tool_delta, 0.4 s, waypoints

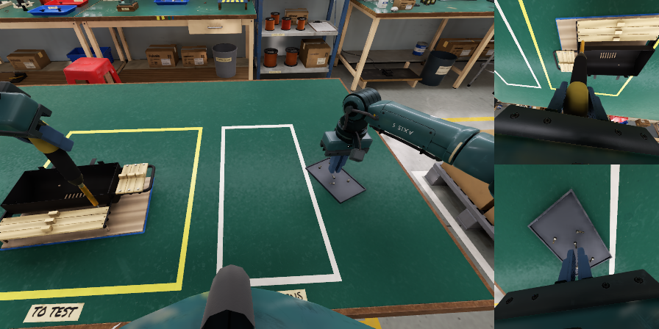R 250 488 472, -1 100 3, -99 -1 -12, 7. L -346 276 328, 6 90 43, -99 1 13, 35. Base. Camera 522, 0 71 70, 100 0 0

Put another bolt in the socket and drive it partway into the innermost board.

R500500502500500500502 L501500501500500500465 B500500500
